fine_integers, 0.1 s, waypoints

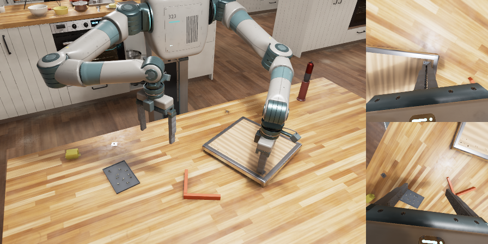R 521 -294 168, 0 0 -100, 87 50 0, 128. L 747 34 50, -2 -2 -100, 59 -81 0, 4. Camera 1320 -554 820, -74 34 -58, 42 91 0
52063,-29354,16809,15738,27179,-29,12800,74679,3367,5007,29743,9756,-416,363

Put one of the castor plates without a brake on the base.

52083,-29425,16886,15559,27264,-38,12800,74634,3370,4729,29731,9755,-362,0
